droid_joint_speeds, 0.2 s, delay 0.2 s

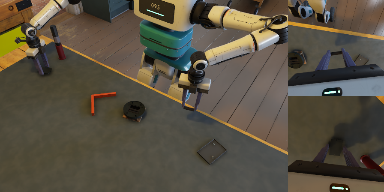R joints 89 52 -122 48 -67 66 54, 524 -537 24, 0 0 -100, -89 -45 0, 60. L joints -37 109 20 132 -91 66 -109, 318 332 104, 1 0 -100, -34 94 0, 47. Torso joints 346. Base. Camera 1030 609 930, -55 -42 -72, -61 79 0

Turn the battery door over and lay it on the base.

[-0.02, 0.00, 0.00, 0.01, 0.00, -0.02, 0.00, 0.53, 0.05, 0.01, 0.03, 0.00, 0.07, 0.05, -0.01, 0.71, 0.000, 0.000, 0.000, 0.00]
